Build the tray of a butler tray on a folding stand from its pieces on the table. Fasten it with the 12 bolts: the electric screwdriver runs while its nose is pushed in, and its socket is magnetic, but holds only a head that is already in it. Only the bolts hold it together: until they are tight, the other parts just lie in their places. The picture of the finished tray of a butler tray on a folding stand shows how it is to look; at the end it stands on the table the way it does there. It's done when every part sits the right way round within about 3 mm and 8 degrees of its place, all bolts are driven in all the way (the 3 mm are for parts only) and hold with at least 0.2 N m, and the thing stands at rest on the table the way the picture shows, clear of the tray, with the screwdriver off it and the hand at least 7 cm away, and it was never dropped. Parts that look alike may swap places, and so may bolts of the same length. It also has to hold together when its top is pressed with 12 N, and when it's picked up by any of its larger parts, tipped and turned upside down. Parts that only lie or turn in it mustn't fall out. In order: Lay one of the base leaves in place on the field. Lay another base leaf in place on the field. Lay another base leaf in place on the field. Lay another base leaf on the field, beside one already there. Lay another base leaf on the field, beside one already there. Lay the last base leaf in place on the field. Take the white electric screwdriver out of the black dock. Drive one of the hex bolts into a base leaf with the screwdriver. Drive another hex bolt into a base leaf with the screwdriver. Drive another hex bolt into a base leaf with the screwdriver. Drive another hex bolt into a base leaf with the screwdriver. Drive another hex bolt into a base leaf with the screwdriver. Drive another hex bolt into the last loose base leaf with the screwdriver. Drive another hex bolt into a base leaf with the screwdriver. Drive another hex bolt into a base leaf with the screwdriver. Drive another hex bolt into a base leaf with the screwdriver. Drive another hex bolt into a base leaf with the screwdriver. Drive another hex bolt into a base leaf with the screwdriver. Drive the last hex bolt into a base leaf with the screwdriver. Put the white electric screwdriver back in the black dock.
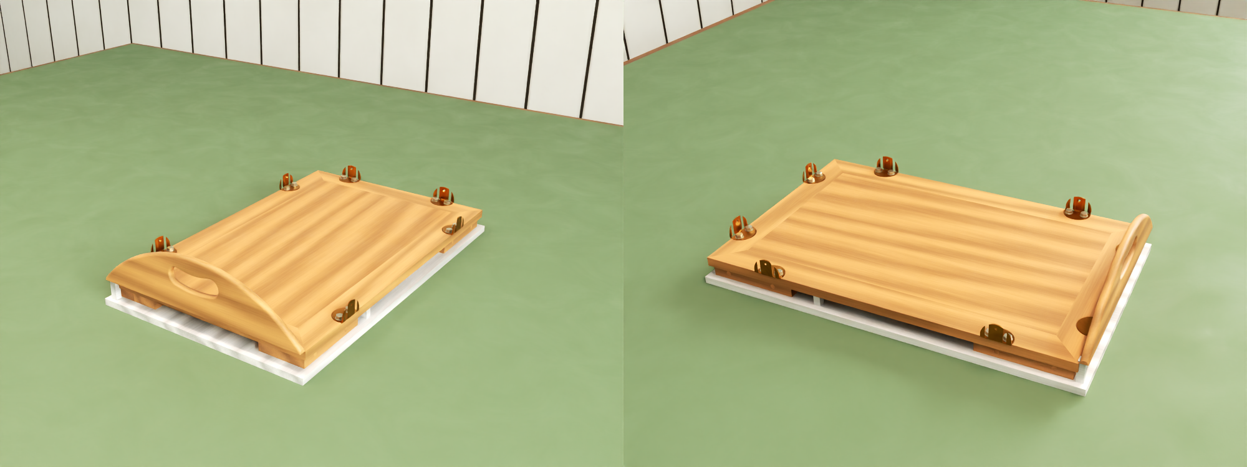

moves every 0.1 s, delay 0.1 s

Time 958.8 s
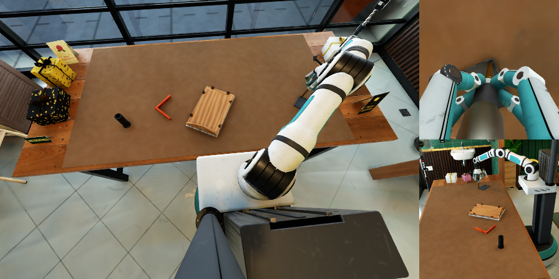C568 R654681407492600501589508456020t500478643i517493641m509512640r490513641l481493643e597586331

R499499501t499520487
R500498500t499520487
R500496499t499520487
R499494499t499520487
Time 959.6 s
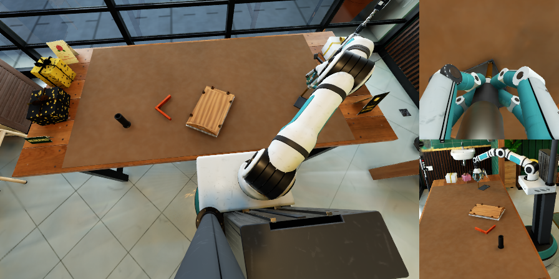C568 R654678406488599505589512456020t500478643i517493641m510512640r490513641l481493643e599583328

R514504480515503513500t499520487
R512505480516503513500t499520487
R510505479518504513500t499520487
R509507478519506513500t499520487
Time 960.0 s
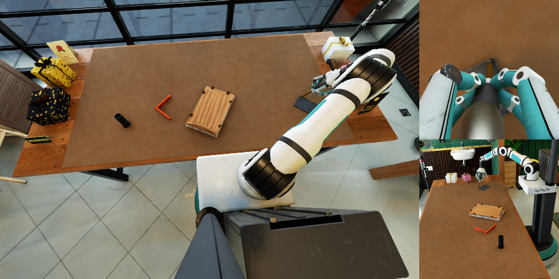C568 R659681398468590531580543459020t500478643i517493641m510512640r490513641l481493643e608582319

R508509477518507512500t499520487
R505511477518508510500t499520487
R503511478518510509500t499520487
R500511479517511507500t499520487
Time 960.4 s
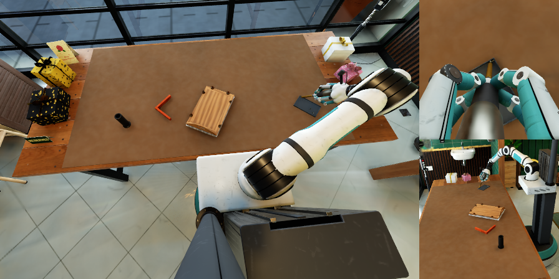C568 R661685390461574555569563464020t500478643i517493641m510512640r490513641l481493643e615582309

R498512480515512506500t499520487
R494511482514512505500t499520487
R491510483513513504500t499520487
R489509485512514502500t499520487
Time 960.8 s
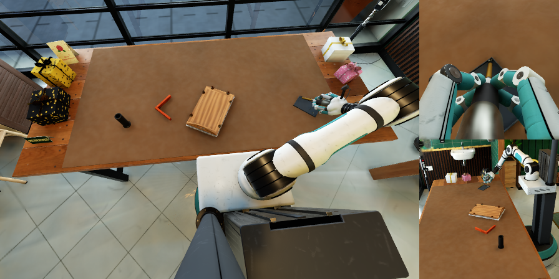C568 R660690383467556577557576469020t500478643i517493641m510512640r490513641l481493643e618581303

R487507488510514501500t499520487
R489505491507511500500t499520487
R494501496503506500500t499520487
Rt499520487
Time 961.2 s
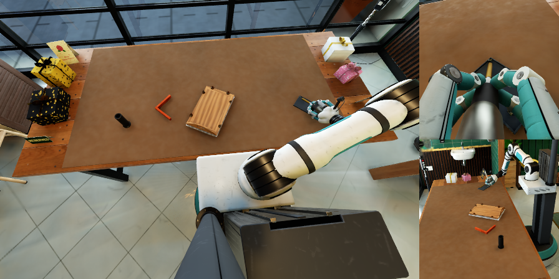C568 R657693379482544588550581469020t500478643i517493641m510512640r490513641l481493643e618579301

Rt499520487r511483487
Rt499520487
Rt499520487
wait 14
Rt499520488i477506484l525505483
Rt499520488
Rt499520488
Rt499520488
Rt499520488
Rt499520488
Rt499520488
Rt499520488
Rt499520488
Rt499520488
Rt499520488
Rt499520488
Rt499520488
Rt499520488
Rt499520488
Rt499520488
R500497500498499501500t499520488
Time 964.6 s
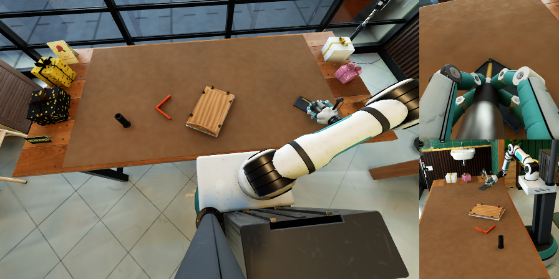C568 R657693379482544588550581469020t500478643i517494641m510512640r490513642l481493643e618579301

R503492503493497506500t499520488
R506487507489496510500t499520488
R508485511485496511500t499520488
R507484513481497510500t499520488
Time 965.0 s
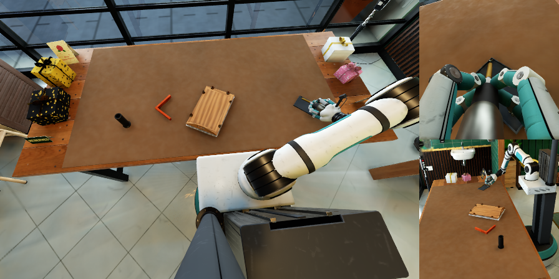C568 R658690382473552581542582461020t500478643i517494641m510512640r490513642l481493643e617578303

R505483516479499508500t499520488
R503483517478501506500t499520488
R500484517478502504500t499520488
R498485517479504501500t499520488
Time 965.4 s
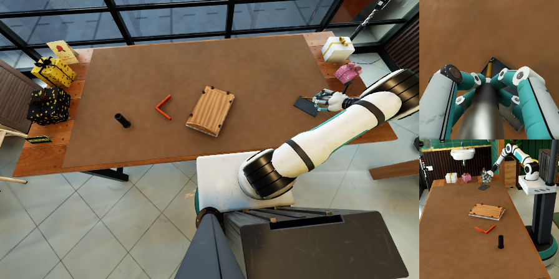C568 R660684389465574558533568434020t500478643i517493641m510512640r490513642l481493643e612577309

R495486517479506499500t499520488r510483487
R493486516480507498500t499520488
R491487515482507497500t499520488
R490489515483508495500t499520488
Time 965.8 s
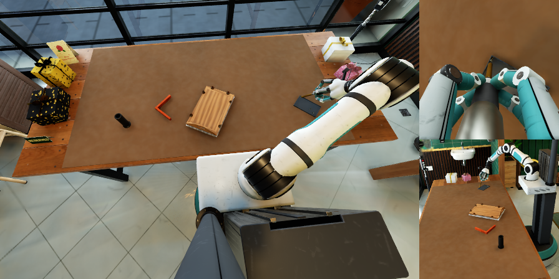C568 R658680395470587539528547416020t500478643i517493641m510512640r490513642l481493643e606575316

R489490515484509494500t499520488
R488491514485509493500t499520488
R488494512486509492500t499520488
R489495511488509491500t499520488l525504483
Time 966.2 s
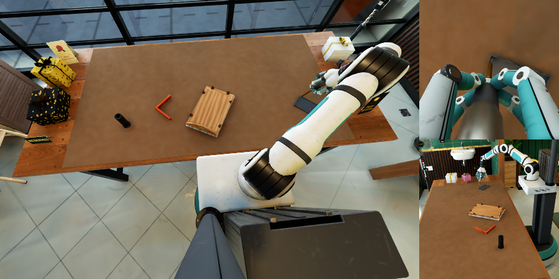C568 R654677401484597517518520404020t500478643i517493641m510512640r490513642l481493643e599574323

R488496510489510491500t499520488
R489496508492508492500t499520488
R493497504496504495500t499520488
R498497500t499520488
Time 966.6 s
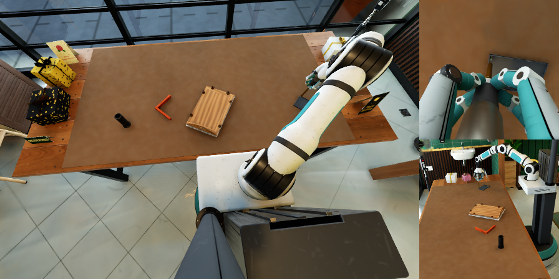C568 R651677405496600507510507401020t500478643i517493641m510512640r490513641l481493643e594573327

Rt499520488
Rt499520488
Rt499520488
Rt499520488
Rt499520488
Rt499520488
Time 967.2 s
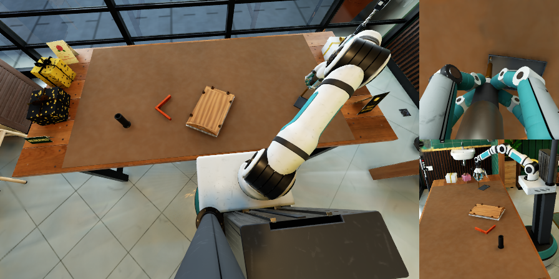C568 R651676405497600506509507401020t500478643i517493641m510512640r490513642l481493643e594573327

Rt499520488
Rt499520488
Rt499520488
Rt499520488
Rt499520488
Rt499520488
Rt499520488
Rt499520488
Rt499520488
Rt499520488
Rt499520488
Rt499520488
Rt499520488
Rt499520488
Rt499520488
Rt499520488
Rt499520488
Rt499520488
Rt499520488
Rt499520488
Rt499520488
Rt499520488
Rt499520488
Rt499520488
Rt499520488
Rt499520488
Rt499520488m488484486
Rt499520488
Rt499520488
Rt499520488
Rt499520488
Rt499520488
Rt499520488
Rt499520488
R500500500
R502503502
R502505502
R502505501
R501503501
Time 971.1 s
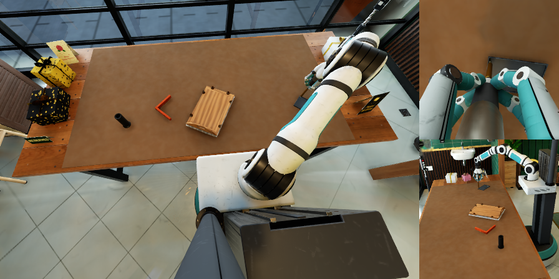C568 R651679406497600506509506401020t500478643i517493641m510512640r490513642l481493643e594576329

R500502500
R499501499
R499500499
R499500499
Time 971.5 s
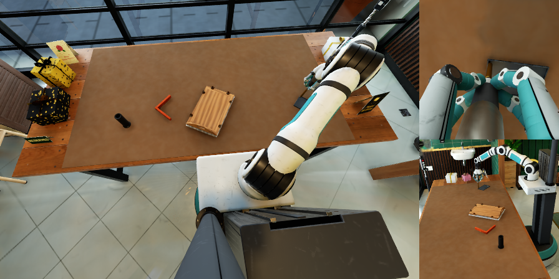C568 R652681406497600506509507401020t500478643i517493641m510512640r490513641l481493643e595577329

Rt499520488
R500499498501492500500t499520488
R501499498500481500500t499520488
R502499498500474500500t499520488
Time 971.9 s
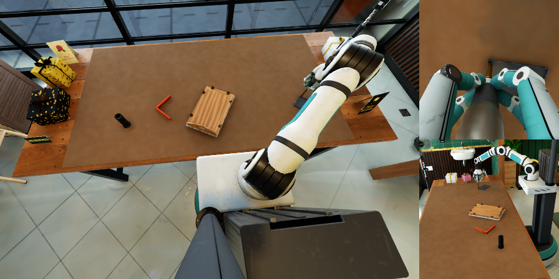C568 R652681406496600506523507403020t500478643i517494641m509512640r490513641l481493643e595578329

R502499498500472500500t499520488
R502499497500473500500t499520488
R502499498500473500500t499520488
R502499498500473500500
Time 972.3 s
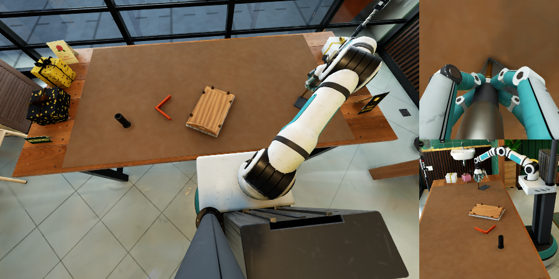C568 R653681405494600504556507417020t500478643i517494641m509512640r490513641l481493643e597581330

R502499498500473500500
R500499500500481500500
R499499504500492500500
R498499505t499520488
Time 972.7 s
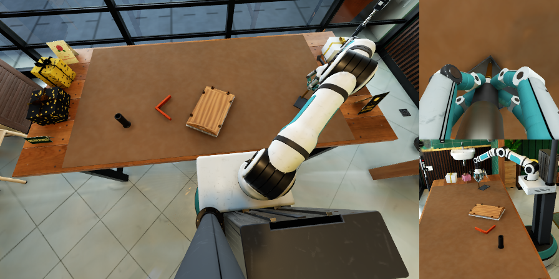C568 R654681406492600502580507440020t500478643i517494641m509512640r490513641l481493643e597584331

R498499504t499520488
Rt499520488
Rt499520488
R499498500t499520488
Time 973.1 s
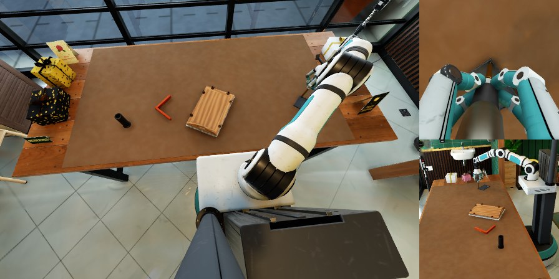C568 R654681407492600501580507440020t500479643i517494641m509512640r490513641l481493643e597585331

R499496499t499520488
R499494498t499520488
R500491498t499520488
R505492493505500503500
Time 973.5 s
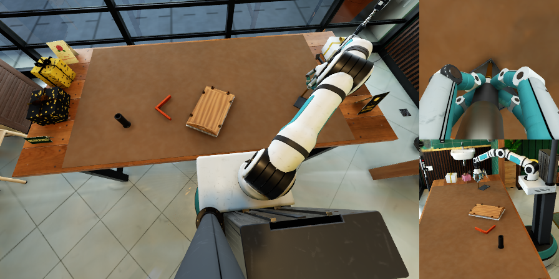C568 R653680407492600501580507440020t500478643i517494641m509512640r490513642l481493643e597584331

R510497486510500509500
R513501482514500513500
R512502482516500513500
R510504480517500512500
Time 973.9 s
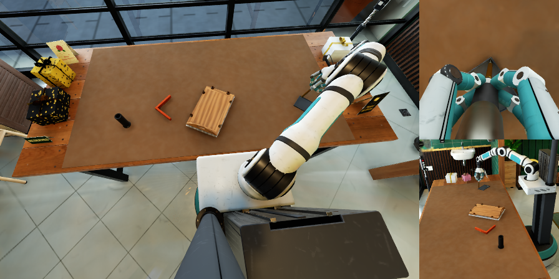C568 R657680402479596517577527443020t500478643i517494641m509512640r490513642l481493643e604582323

R510506479518501512500t499520488
R509508478519503511500t499520488
R507510476519505510500t499520488
R504509476519506509500t499520488
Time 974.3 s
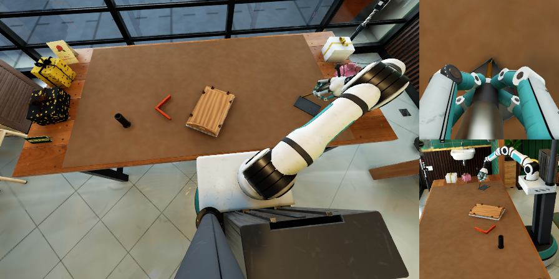C568 R661683394464583543569554452020t500479643i517494641m509512640r490513642l481493643e612581313

R501510478519507507500t499520488
R498511480517508505500t499520488
R496511481516509504500t499520488
R493511483516510503500t499520488
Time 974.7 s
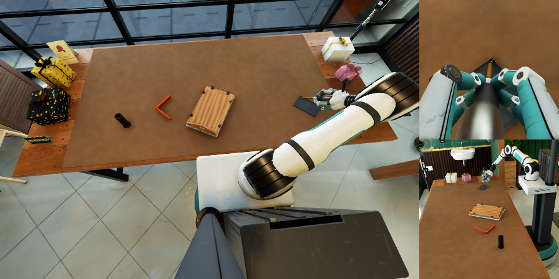C568 R661688386463564567558572462020t500479643i517494641m509512640r490513642l481493643e616581305

R490510484514511502500t499520488
R488508485512512500500t499519488
R487506487511513498500t499519488
R490504491507510498500t499519488
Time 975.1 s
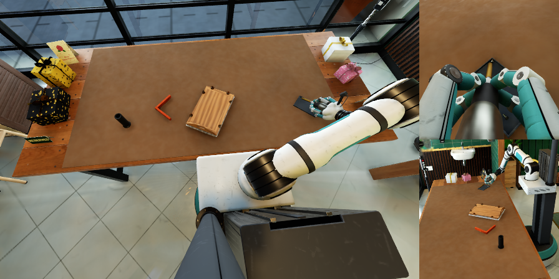C568 R658692380476548584551580469020t500479643i517494641m509512640r490513642l481493643e618579301

Rt499520488
R499499499t499520488l525505483
Rt499519488m489483486
Rt499519488
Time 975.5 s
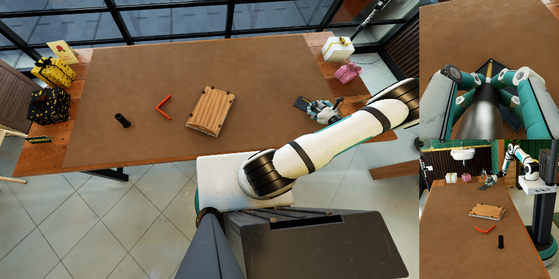C568 R656693379482545588550581469020t500479643i517494641m509512640r490513642l481493643e618579301

Rt499519488
Rt499519488
Rt499519488
Rt499519488
Rt499519488
Rt499519488
Rt499519488
Rt499519488
Rr511482486
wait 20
R500498500500498498500
R500499503500495494500
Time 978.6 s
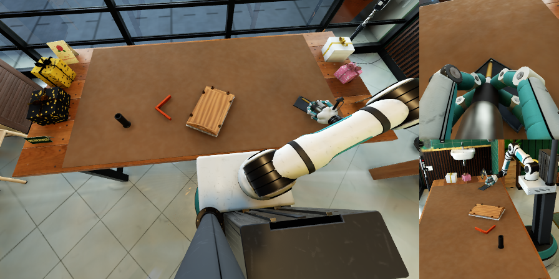C568 R656693379482545587551580469020t500479643i517494641m510512640r490513642l481493643e618579301

R501499505500493491500
R502499504500493490500
R502499504500493490500m488484485
R501499504500492490500l525504483
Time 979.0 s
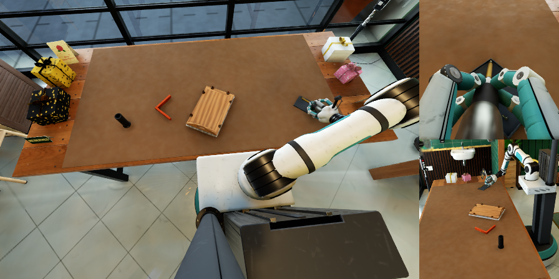C568 R657693382479548585565572476020t500479643i517494641m510512640r490513642l481493643e617580302

R501498504500493492500t499519488m488484486
R500499503t499519488
R499500502t499519488i477505484
Rt499519488
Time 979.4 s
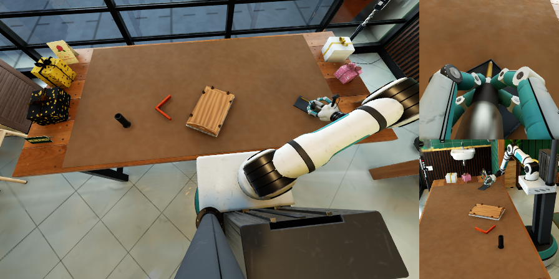C568 R657694383477549584571567480020t500479643i517494641m509512640r490513642l481493643e617581303

Rt499519488
Rt499519488
Rt499519488
Rt499519488
Rt499519488
Rt499519488
Rt499519488
Rt499519488
Rt499519488
Rt499519488
Rt499519488l525505483
Rt499519488
Rt499519488
Rt499519488
Rt499519488
Rt499519488
R499499501t499519488
R499500502t499519488
R499500502t499519488
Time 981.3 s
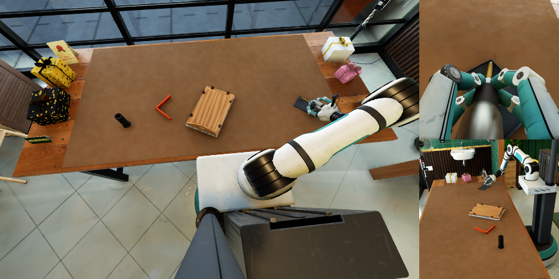C568 R657694384477549584571567480020t500479643i517494641m509512640r490513642l481493643e617581304

R499500501t499519488
R499500501t499519488
R498500501500499498500t499519488
R498500500501495490500t499519488
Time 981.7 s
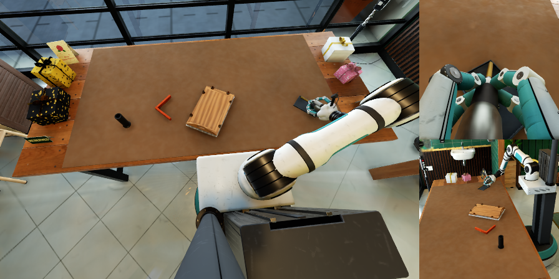C568 R657694385477549584571567480020t500479643i516494641m509512640r490513642l481493643e618582304

R498500500503490483500t499519488
R498500501503488479500t499519488
R498500501503487478500t499519488
R498499500503487478500t499519488
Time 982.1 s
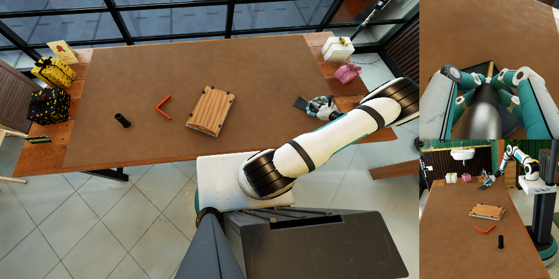C568 R657695385478551583588547495020t500479643i516494641m509512640r490513642l481493643e617581305

R499499500503488480500t499519488
R499499501502493488500t499519488m489484486
R500498501500498495500t499519488
R499497501499500499500t499519488
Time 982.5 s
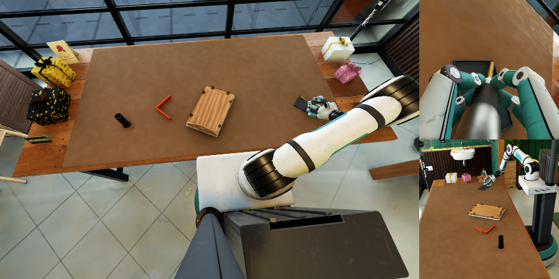C568 R657695385478552583596526509020t500479643i516494641m509512640r490513642l481493643e617580305

R499496501t499519488
R500496501t499519488
R500496500t499519488
R500495498t499519488
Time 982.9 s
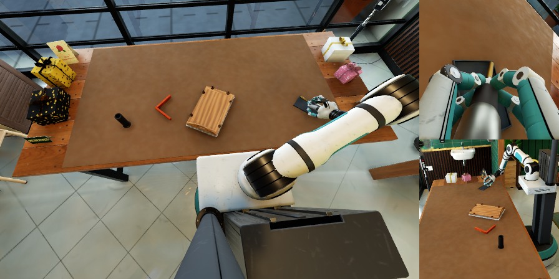C568 R657694385478553582596526509020t500479643i516494641m509512640r489513642l481493643e616580305

R500495495t499519488
R501496492t499519488
R501497490t499519488i478505485r512482485
R501497491t499519488m489484487
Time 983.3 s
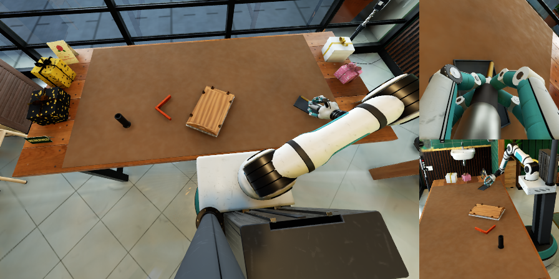C568 R657693383478553582596525509020t500479643i516494641m509512640r489513642l481493643e616578303

R500497492t499519488
R500497495t499519488
Rt499519488
Rt499519488l526505482
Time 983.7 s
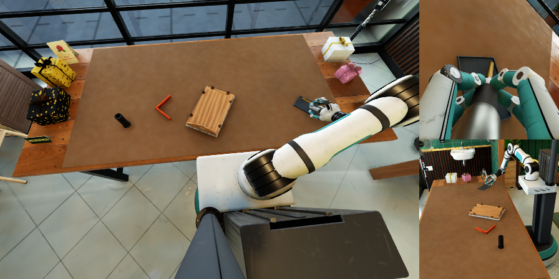C568 R658692381478552582596526509020t500479643i516494641m509512640r489513642l481493643e617578302

Rt499519488
Rt499519488
Rt499519488
Rt499519488
Rt499519488
Rt499519488
Rt499519488
Rt499519488r512481485
Rt499519488
Rt499519488
Rt499519488
Rt499519488
Rt499519488
Rt499519488
Rt499519488
Rt499519488
Rt499519488i479506485
Rt499519488
Rt499519488r512481484
Rt499519488
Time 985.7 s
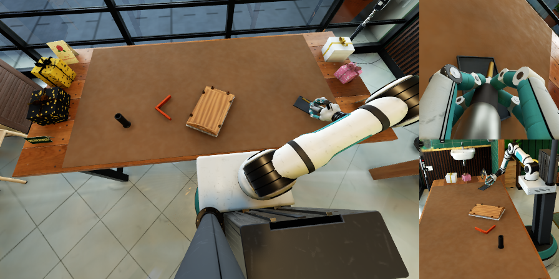C568 R658692381478552582596526509020t500479643i516494641m509512640r489513642l481493643e617578302

Rt499519488
Rt499519488m490484487
Rt499519488i479505486
Rt499519488
Rt499519488
Rt499519488
Rt499519488
Rt499519488
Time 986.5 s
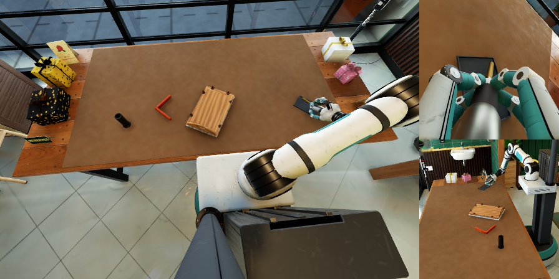C568 R658692381478552582596526509020t500479643i516494641m509512640r489513642l481493643e617578302

Rt499519488
Rt499519488
Rt499519488
Rt499519488
Rt499519488
Rt499519488
Rt499519488
Rt499519488
Rt499519488l527505481
Rt499519488
R499496499t499519488
R499486499500500499500t499519488
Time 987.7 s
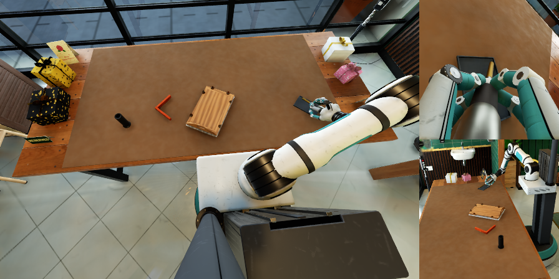C568 R658692381478552582596526509020t500479643i516494641m509512640r489513642l481493643e616577302

R496475500500499498500t499519488
R486470505499494497500t499519488
R475470510497489497500t499519488
R465475514494485497500t499519488
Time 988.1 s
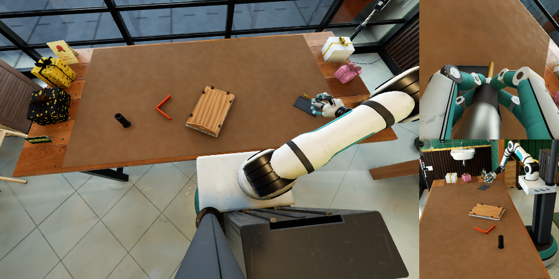C568 R652681383474555579596522517020t500479643i516494641m509512640r489513642l481493643e611568302

R460481515492483497500t499519488
R458486516492482496500t499519488
R458489516492482496500t499519488
R456490516492482495500t499519488
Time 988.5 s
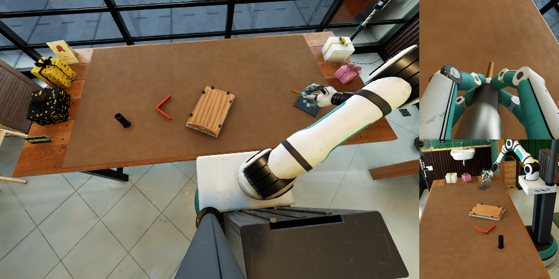C568 R634675390458565563590520539020t500479643i516494641m509512640r489513642l481493643e602561308

R455490516492481494500t499519488
R454490518493480493500t499519488r512481483
R453491519493480493500t499519488
R452491520493481492500t499519488
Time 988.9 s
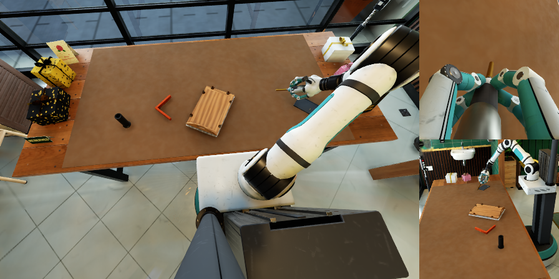C568 R614672397450576541577517561020t500479643i516494641m509512640r489513641l481493643e592558316

R451492519494481491500t499519488m490485488
R450492519494481491500t499519488
R449491520495481491500t499519488
R449491519496482490500t499519488
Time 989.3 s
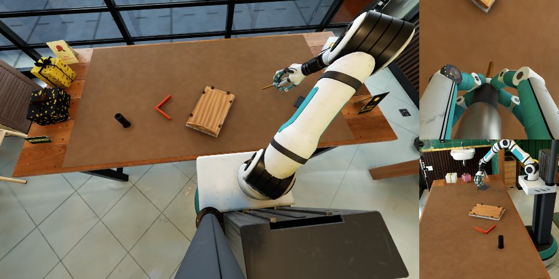C568 R592670406453586520559514580020t500479643i516494641m509512640r489513641l481493643e579555323

R449492517496482490500t499519488i480505487
R449493516497482490500t499519488
R449494515498483490500t499519489
R448493514499483490500t499519489
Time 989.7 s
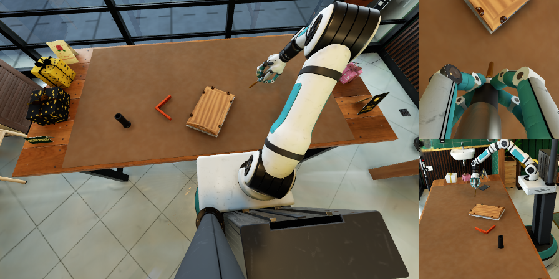C568 R570668413464593504537511592020t500479643i516494641m509512640r489513641l481493643e566555329

R447493512499483489500t499519488
R446493510499484489500t499519488
R446494508500484489500t499519488
R447496507501484490500t499519488
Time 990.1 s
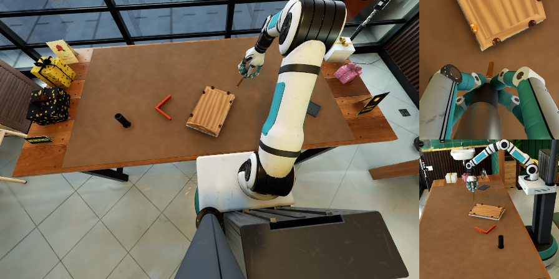C568 R548666417480598495514508599020t500479643i516494641m509512640r490513641l481493643e551554332

R447497506501485490500t499519488
R446499505502485489500t499519488
R446500504503485489500t499519488
R448501503503486490500t499519488
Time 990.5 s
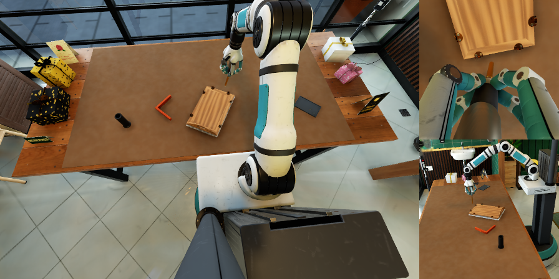C568 R525666420498600495492505600020t500479643i516494641m509512640r490513641l481493643e537556333

R453501502503487491500t499519488
R463502501502489493500t499519488
R475504501501493495500t499519488
R488506501501496497500t499519488
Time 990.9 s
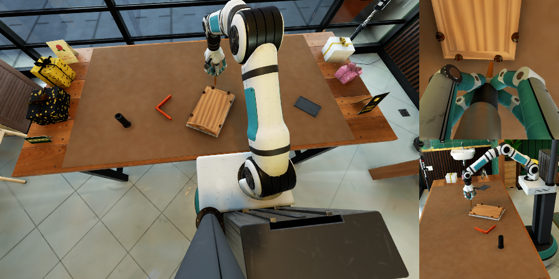C568 R508668422510599498476504597020t500479643i516494641m509512640r490513641l481493643e526560334

R496507500t499519488
R500503500t499519488
R501500499t499519488
Rt499519488
